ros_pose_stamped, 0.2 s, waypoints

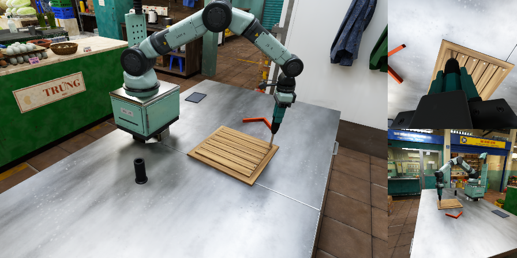R 558 189 181, -1 0 -100, 45 -89 0, 32. Camera 711 -725 649, -45 72 -53, 84 54 2
pose: {position: {x: 0.5584, y: 0.1893, z: 0.1805}, orientation: {x: 0.973, y: 0.229, z: -0.007, w: 0.000}}
gripper: {position: 0.0320}

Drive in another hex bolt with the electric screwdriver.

pose: {position: {x: 0.5508, y: 0.1865, z: 0.1795}, orientation: {x: 0.974, y: 0.225, z: 0.017, w: 0.001}}
gripper: {position: 0.0220}
